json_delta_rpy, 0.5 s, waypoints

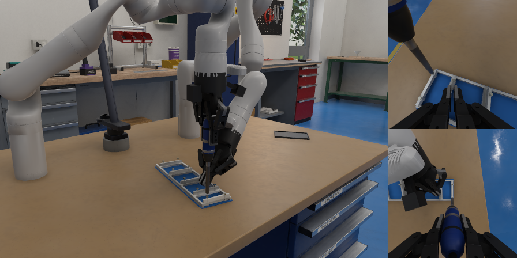R 565 -54 195, 0 0 -100, 97 -23 0, 31. L 514 -9 50, 7 -66 -74, -99 -11 0, 4. Camera 1093 -584 408, -71 65 -26, 67 74 1

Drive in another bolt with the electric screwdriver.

{"right": {"position": {"x": 1.4, "y": -0.8, "z": -7.5}, "rotation": {"roll": -0.1, "pitch": -0.1, "yaw": 0.0}, "grip": 0.00}, "left": {"grip": 0.08}}
